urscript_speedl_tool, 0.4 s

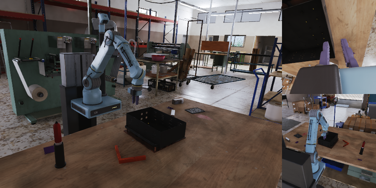R -13 385 1124, 0 100 0, -63 0 77, 26. Base. Camera 559, 1 28 96, 100 -4 0

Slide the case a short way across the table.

speedl(in_tool([-0.021, -0.016, 0.089, 0.00, 0.00, 0.00]), a=5)
rq_move(161)
set_base([0.000, 0.000, 0.000])
